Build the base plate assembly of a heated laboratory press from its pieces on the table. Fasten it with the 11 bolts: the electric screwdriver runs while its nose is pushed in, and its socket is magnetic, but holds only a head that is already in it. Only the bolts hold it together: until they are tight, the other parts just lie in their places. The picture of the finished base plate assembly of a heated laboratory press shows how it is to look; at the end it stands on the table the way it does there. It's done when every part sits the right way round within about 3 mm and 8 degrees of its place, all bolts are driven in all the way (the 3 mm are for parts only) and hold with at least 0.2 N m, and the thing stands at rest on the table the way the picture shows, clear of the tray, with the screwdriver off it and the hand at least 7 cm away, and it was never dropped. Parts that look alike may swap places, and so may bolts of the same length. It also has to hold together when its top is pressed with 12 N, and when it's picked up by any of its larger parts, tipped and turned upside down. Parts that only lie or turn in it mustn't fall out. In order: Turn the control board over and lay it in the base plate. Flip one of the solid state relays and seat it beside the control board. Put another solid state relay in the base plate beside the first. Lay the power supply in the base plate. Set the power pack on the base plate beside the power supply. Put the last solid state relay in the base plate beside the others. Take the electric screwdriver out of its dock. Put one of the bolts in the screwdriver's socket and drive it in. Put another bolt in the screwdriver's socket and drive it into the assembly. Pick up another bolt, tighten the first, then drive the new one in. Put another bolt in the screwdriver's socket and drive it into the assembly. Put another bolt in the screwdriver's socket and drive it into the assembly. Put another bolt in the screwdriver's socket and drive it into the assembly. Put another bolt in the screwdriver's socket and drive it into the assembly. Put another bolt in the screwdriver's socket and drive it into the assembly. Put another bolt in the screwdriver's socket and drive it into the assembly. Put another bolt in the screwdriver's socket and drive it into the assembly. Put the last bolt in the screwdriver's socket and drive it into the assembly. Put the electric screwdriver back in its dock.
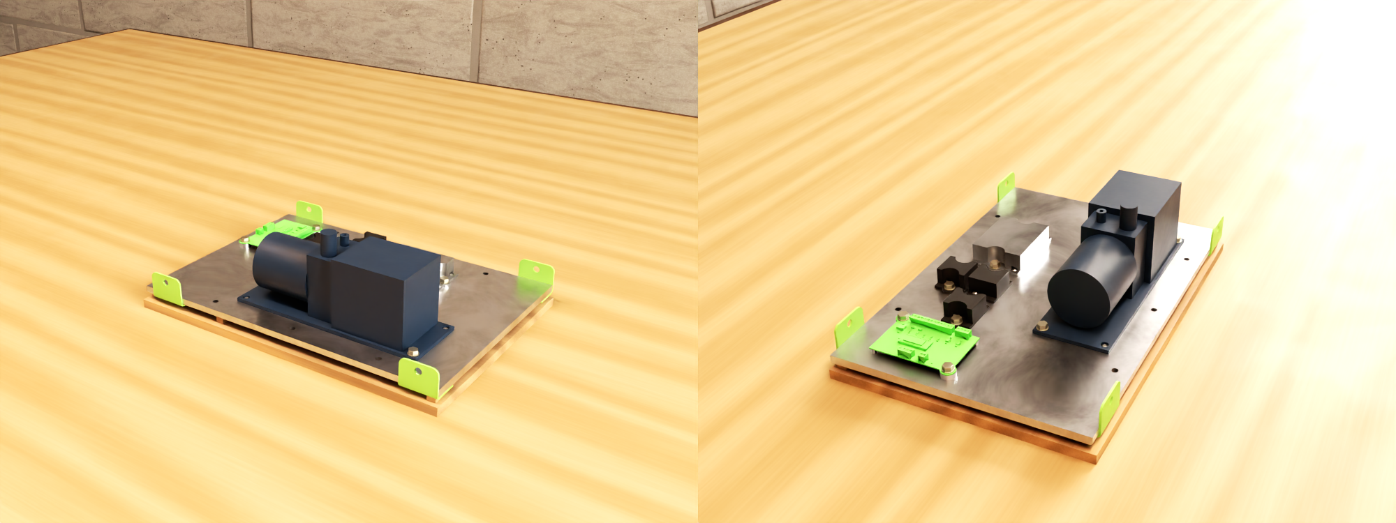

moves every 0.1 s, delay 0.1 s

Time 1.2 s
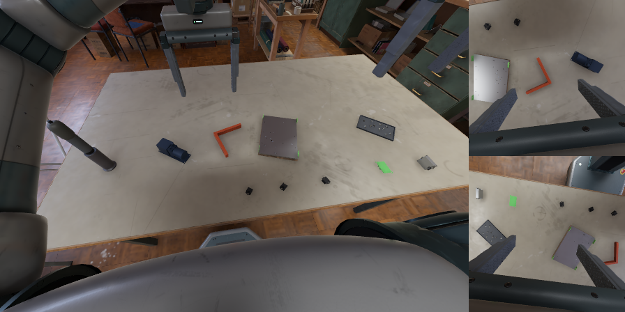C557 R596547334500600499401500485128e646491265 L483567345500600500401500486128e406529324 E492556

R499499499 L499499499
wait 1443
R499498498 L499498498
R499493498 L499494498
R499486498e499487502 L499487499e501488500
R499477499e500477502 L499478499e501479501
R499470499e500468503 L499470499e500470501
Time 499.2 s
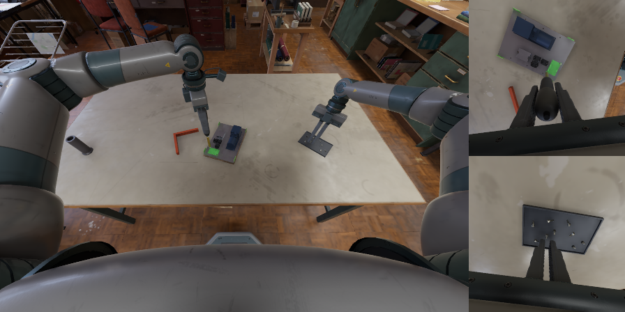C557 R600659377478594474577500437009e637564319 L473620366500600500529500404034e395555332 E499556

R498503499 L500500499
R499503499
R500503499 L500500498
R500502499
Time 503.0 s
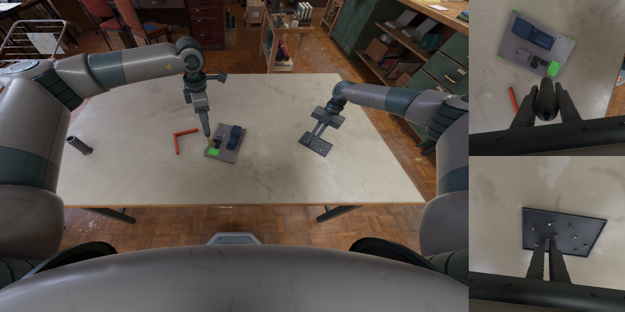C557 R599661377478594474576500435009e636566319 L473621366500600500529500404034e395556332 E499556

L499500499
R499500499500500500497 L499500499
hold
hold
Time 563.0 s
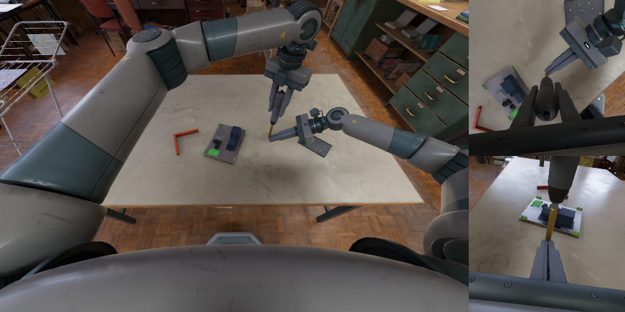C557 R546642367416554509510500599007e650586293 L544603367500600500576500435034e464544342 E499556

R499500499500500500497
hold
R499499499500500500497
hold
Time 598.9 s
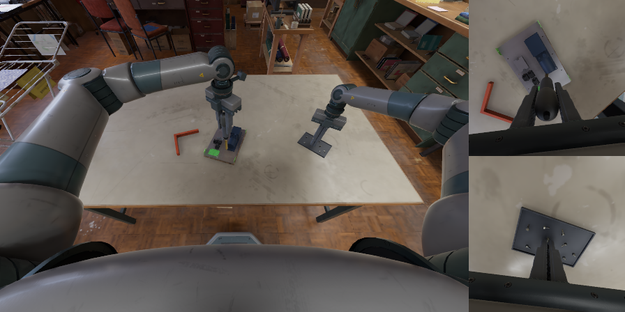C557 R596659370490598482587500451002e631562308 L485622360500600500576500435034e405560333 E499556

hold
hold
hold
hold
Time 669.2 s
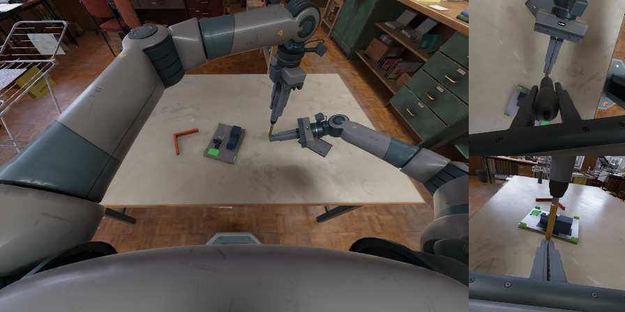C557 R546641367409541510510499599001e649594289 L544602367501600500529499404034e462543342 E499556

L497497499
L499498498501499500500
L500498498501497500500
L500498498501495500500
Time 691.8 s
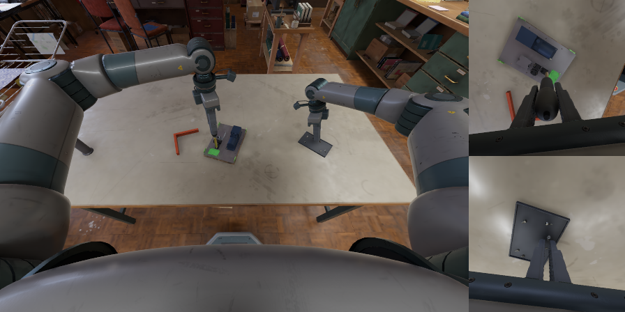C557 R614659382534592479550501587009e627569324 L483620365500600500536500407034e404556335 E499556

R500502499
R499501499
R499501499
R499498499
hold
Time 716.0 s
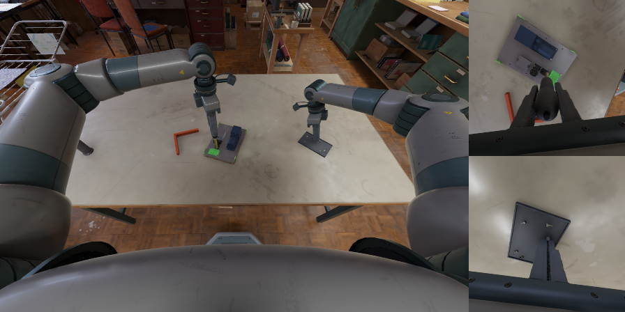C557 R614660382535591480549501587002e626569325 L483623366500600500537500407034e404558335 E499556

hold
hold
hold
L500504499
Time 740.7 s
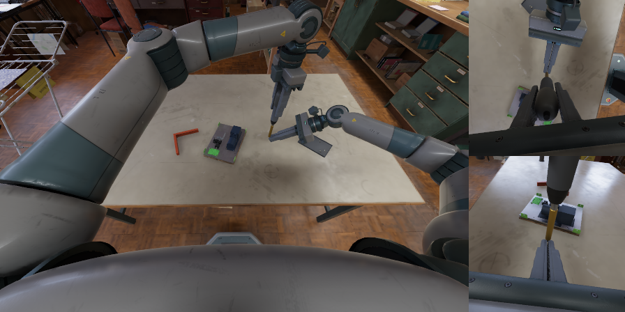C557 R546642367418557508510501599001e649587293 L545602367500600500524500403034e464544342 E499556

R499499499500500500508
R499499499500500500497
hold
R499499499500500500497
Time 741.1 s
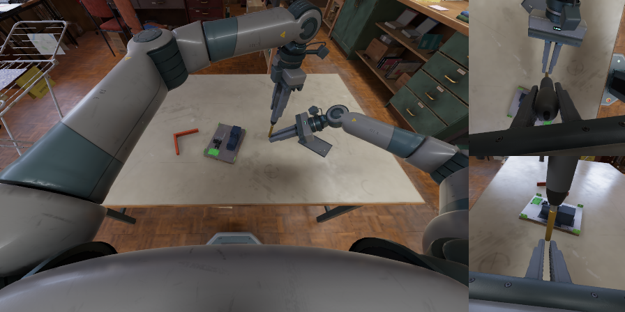C557 R546642367418557508510501599011e649587293 L545603367500600500524500403034e464544342 E499556

hold
hold
hold
hold
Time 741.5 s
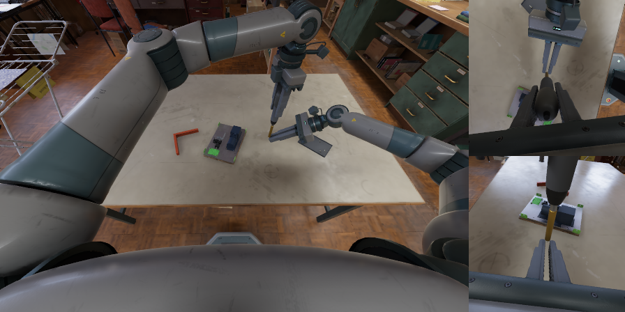C557 R546642367418557508510501599008e649587293 L545603367500600500524500403034e464544342 E499556

hold
hold
hold
hold
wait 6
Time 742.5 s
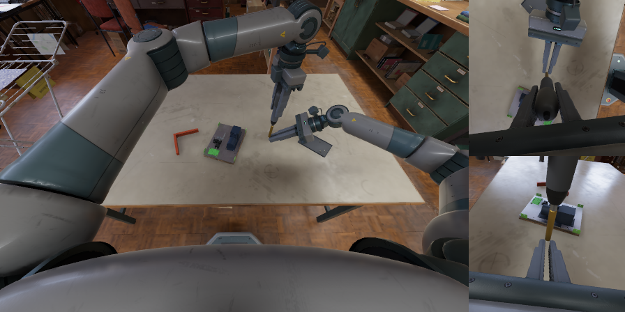C557 R546642367418557508510501599008e649587293 L545602367500600500524500403034e464544342 E499556

hold
hold
hold
hold
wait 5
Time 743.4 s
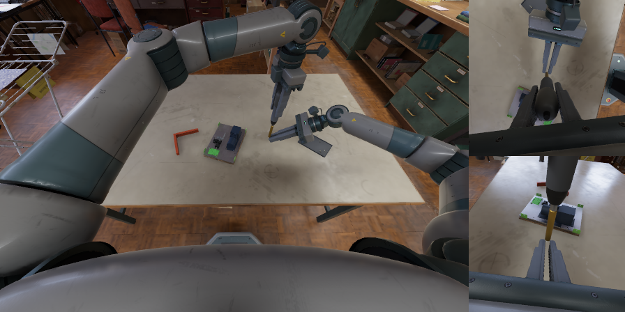C557 R546642367418557508510501599008e649587293 L545602367500600500524500403034e464544342 E499556

hold
hold
hold
hold
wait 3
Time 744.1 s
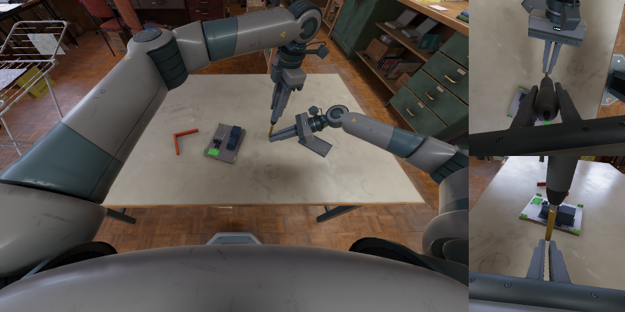C557 R546642367418557508510501599008e649587293 L545602367500600500524500403034e464544342 E499556

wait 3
R504500498501499499500
R512501498
R520502499504498496500
R524503502506497492500
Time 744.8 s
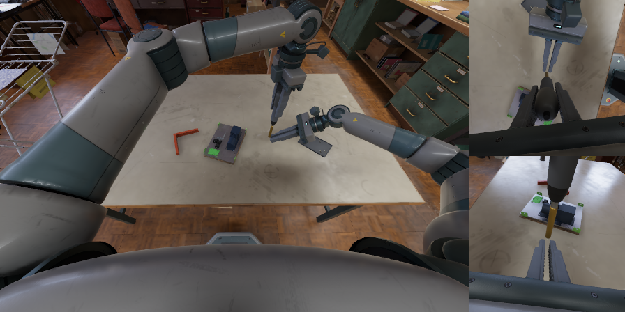C557 R549642367419558508510500600008e650587293 L545602367500600500524500403034e464544342 E499556

R525503506510495487500 L497493499
R525503509512493483500 L493487499
R525503511513492481500 L480486500
R526502512513491480500 L464491501
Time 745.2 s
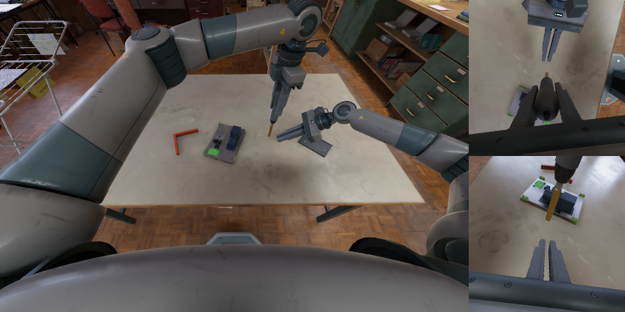C557 R557644370427568510503488599008e652583292 L544600367500600500524500403034e463543342 E499556

R526502512512491480500 L449496502
R526502512511490480500 L441498502
R526502512511490480500 L438498502
R526502511510489480500 L437498501
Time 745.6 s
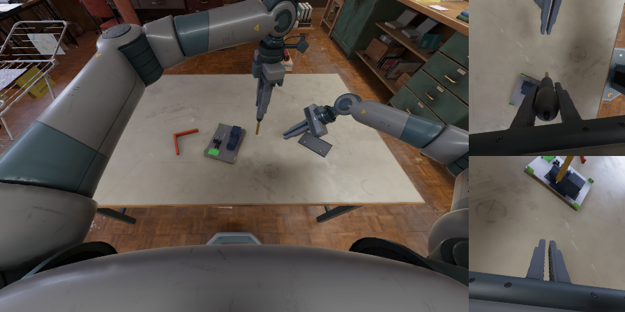C557 R566645374443581513488475596008e652578294 L527599369500600500524500403034e449543343 E499556

R527501510510489480500e497486511 L437498500
R528500509509489480500 L436497500
R529500510509488479500 L436497501
R528500511508488479500 L437497502
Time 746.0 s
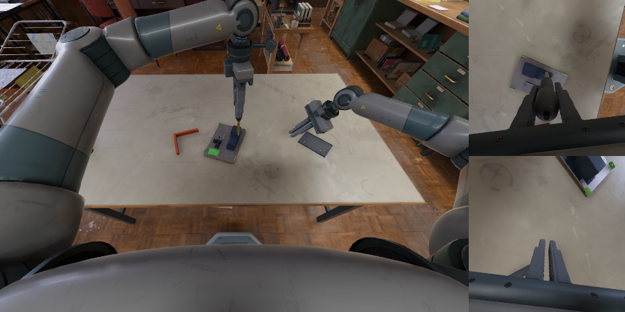C557 R576645378461590517469470590008e652573297 L507599369500600500524500403034e429544342 E499556

R528500511507488479500 L443503502
R528500511506488479500 L451511502
R528499511505488479500 L465522502
R528500511505488479500 L479530501
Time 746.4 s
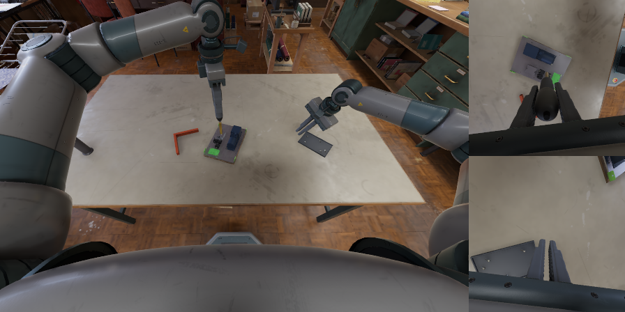C557 R586646382481596520449472582008e651570300 L488601370500600500524500403034e412545338 E499556

R528500511504488479500 L490535500
R529501511503488479500 L496536500
R528503512503487479500 L498531499
R526508512502488479500 L499524499
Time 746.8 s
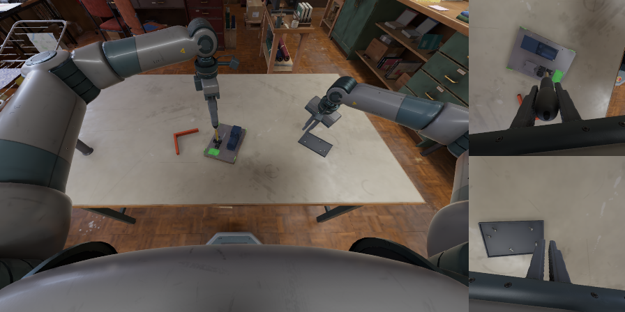C557 R596646386501597523433483572008e648568303 L485613371499600500524500403034e407552337 E499556

R523516509502489481500 L499514499
R519522507501491484500 L499507499
R513525503500494489500
R507522501500497493500
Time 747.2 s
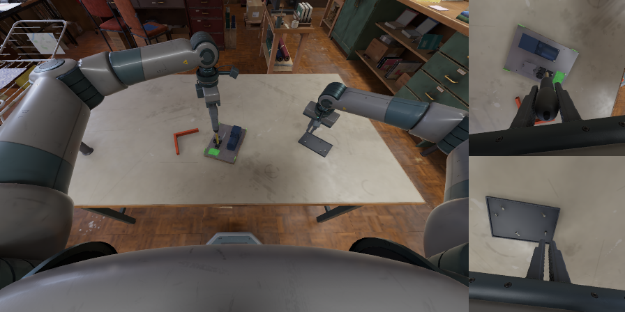C557 R603652389518595526422497562008e645569307 L485619371500600500524500403034e407556336 E499556

R502515499 L499499499
R500507499
hold
L499499499
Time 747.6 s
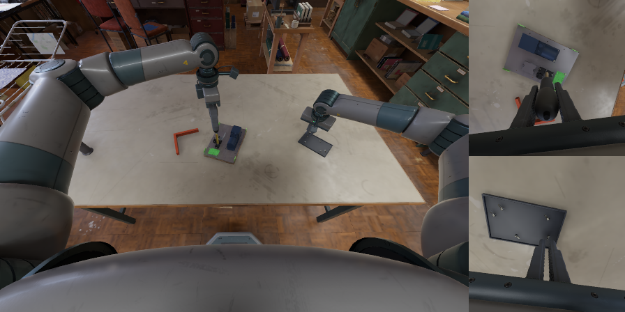C557 R604657390521594526421501561008e643572308 L485619371500600500524500403034e407556336 E499556

hold
hold
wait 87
R500500500
R501501501 L499499499
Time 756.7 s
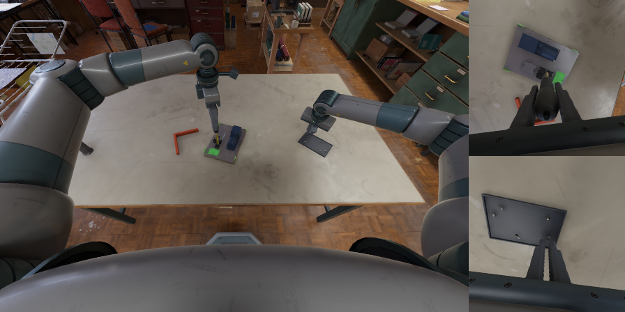C557 R605658390521594526421500561008e643572308 L485619371500600500524500403034e407556336 E499556

R502503501
R501503500
R500503499 L500499499
R499503499501499500500
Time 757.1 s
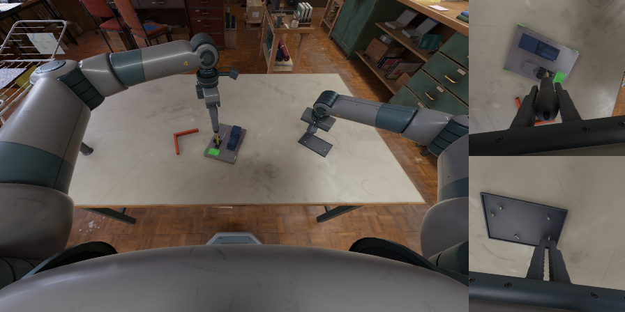C557 R605659390521594526421501561008e643572308 L485620371500600500524500403034e407557336 E499556

R499503499
R500503499
R500502499500500500500
R499501499
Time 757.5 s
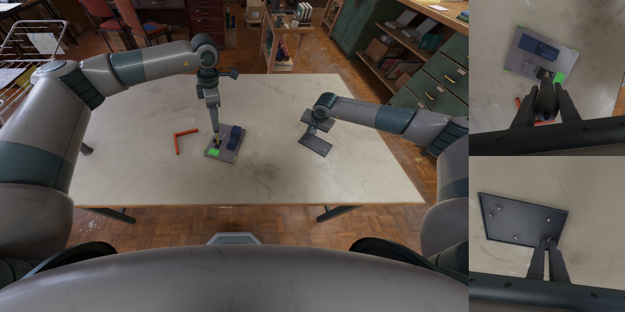C557 R605660390521594527420500561008e643573308 L485620371500600500524500403034e407557336 E499556

R499498499
hold
hold
hold
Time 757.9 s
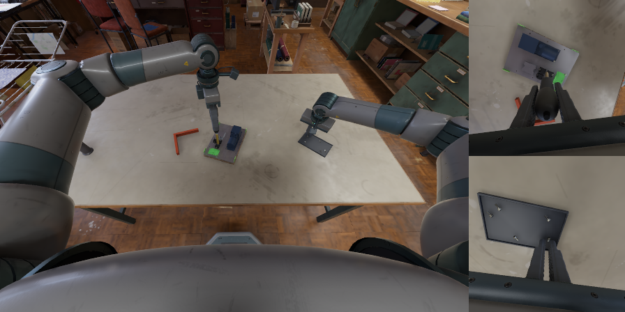C557 R605660390521594527421500561009e643573308 L485620371500600500524500403034e407557336 E499556

hold
hold
hold
R500499499
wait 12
R498498499500501500500 L499499499
R497498499 L499500498
hold
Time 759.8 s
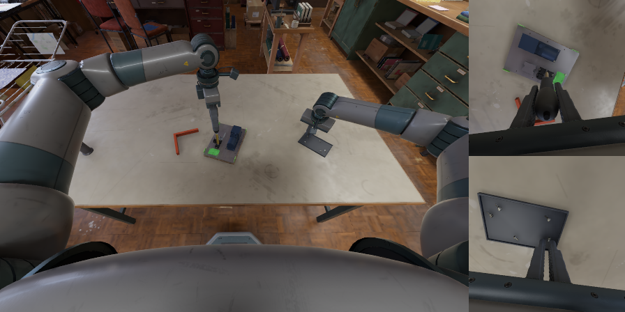C557 R605660390521594527421500561008e643573308 L485620371500600500524500403034e407557336 E499556

R498499499 L499500498
L499500499
R499500499500500500497
L499500499
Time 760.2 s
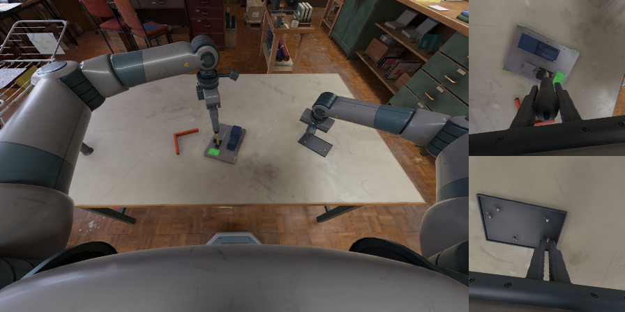C557 R605660390521594527421500561008e643573309 L485621371500600500524500403034e407557336 E499556

hold
hold
hold
hold
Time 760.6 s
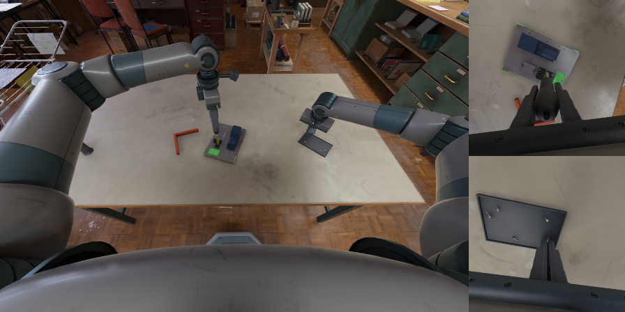C557 R605660390521594527421500562002e643573309 L485621371500600500524500403034e407557336 E499556

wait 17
L500499499
L500500499
L499500499
L498500499
hold
L499499498
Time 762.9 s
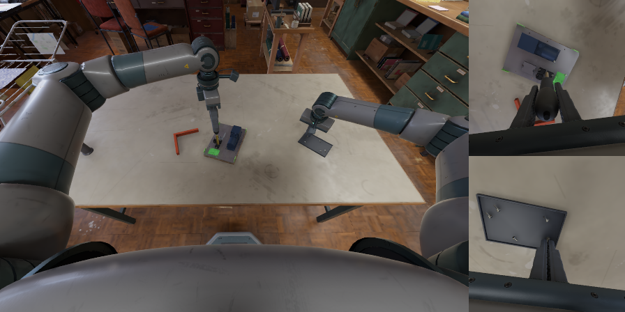C557 R605660390521594527421500562002e643573309 L485622371500600500524500403034e407558336 E499556

L500499498
L500499499
hold
L499499499
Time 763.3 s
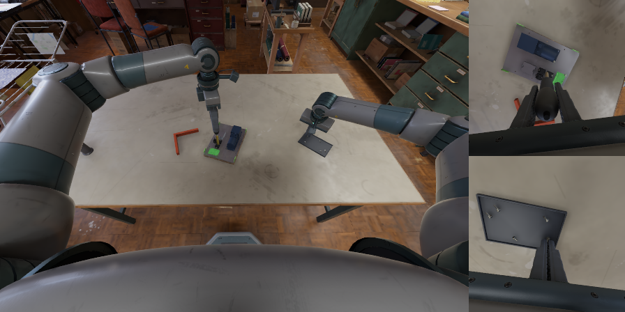C557 R605660390521594527421500561002e643573309 L485622371500600500524500403034e407558336 E499556

hold
hold
hold
hold
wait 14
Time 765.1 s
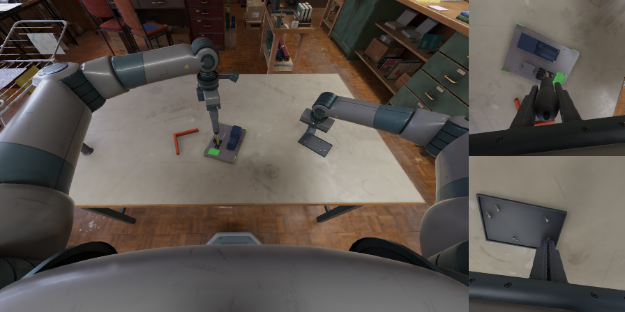C557 R605660390521594527421500561002e643573309 L485622371500600500524500403034e407558336 E499556

hold
hold
hold
hold
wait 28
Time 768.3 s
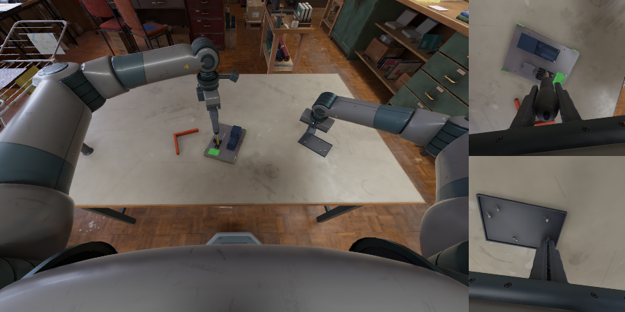C557 R605660390521594527421500561002e643573309 L485622371500600500524500403034e407558336 E499556

hold
hold
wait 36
L499501499
L499502499
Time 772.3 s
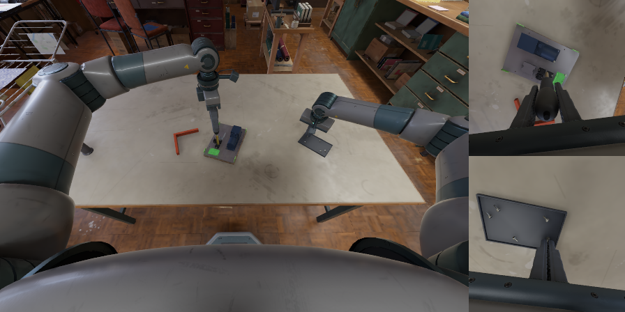C557 R605660390521594527421500561002e643573309 L485622371500600500524500403034e407558336 E499556

L499503499
hold
L499503500
L499503499
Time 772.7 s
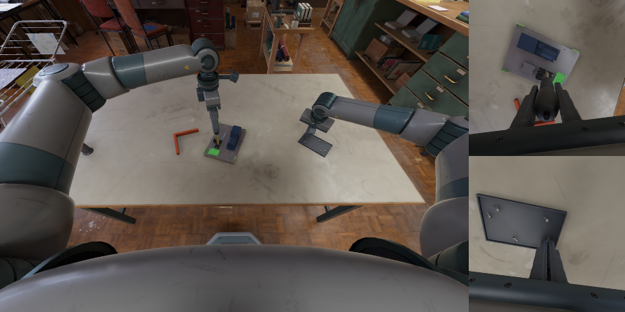C556 R605660391521594527421500561002e643573309 L485622371500600500524500403034e407558337 E499556

L499503499
L499503499
L499504499
hold
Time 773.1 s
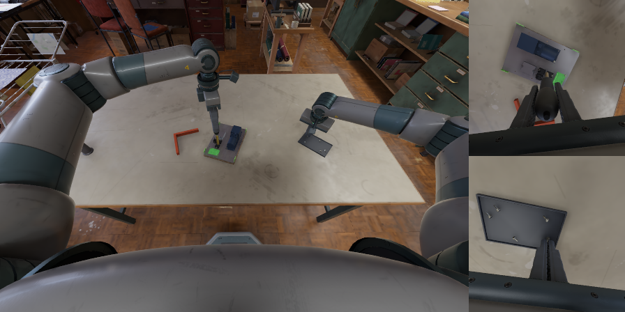C557 R594657386521594527421500561002e632571304 L474620366500600500524500403034e397556331 E499556

hold
hold
hold
L499503499
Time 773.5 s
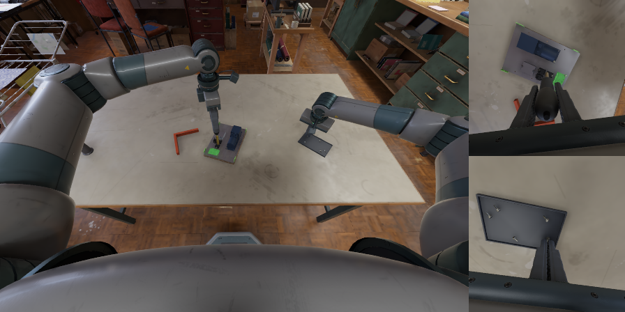C557 R594657386521594527421500561002e632571304 L474620366500600500524500403034e397556331 E499556

L499504499
hold
hold
hold
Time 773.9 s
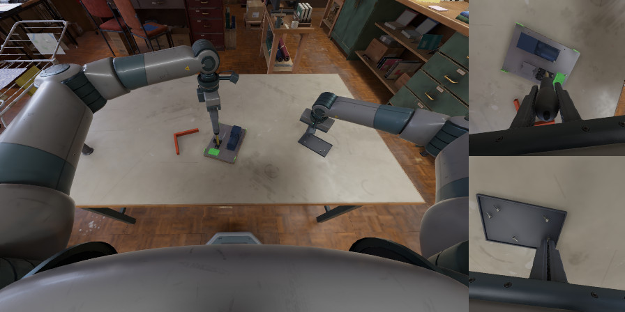C557 R594657386521594527421500561002e632571305 L474620366500600500524500403034e397556331 E499556

hold
hold
L499503499
L499504499
